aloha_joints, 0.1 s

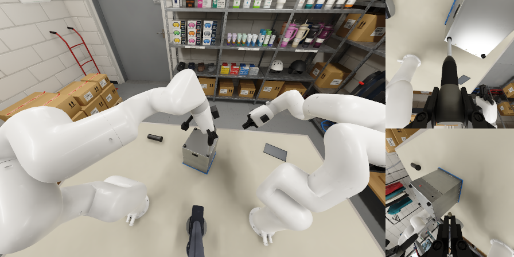R joints -43 17 35 105 33 86 -11, 514 -261 999, -25 71 -65, -21 -70 -68, 2. L joints 9 -30 31 121 34 69 129, 304 -34 1148, 6 -42 -91, 99 14 0, 34. Camera -81 9 1568, 68 8 -73, 11 -99 0
[0.155, -0.518, 0.539, 2.111, 0.597, 1.197, 2.247, 0.38, -0.742, 0.300, 0.607, 1.840, 0.577, 1.507, -0.186, 0.03]

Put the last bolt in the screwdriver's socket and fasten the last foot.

[0.157, -0.521, 0.542, 2.128, 0.600, 1.183, 2.240, 0.22, -0.766, 0.383, 0.660, 1.791, 0.613, 1.577, -0.532, 0.02]
